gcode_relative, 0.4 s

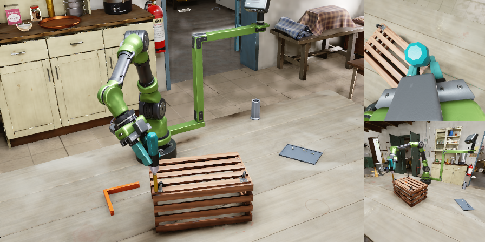R 427 -171 271, 52 32 -79, 53 -85 0, 29. Camera 1514 -548 981, -81 36 -46, 42 90 -4

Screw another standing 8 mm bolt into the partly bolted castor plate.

G91 G1 X0.0 Y0.0 Z0.0 A0.0 B0.0 C0.0 S0.0
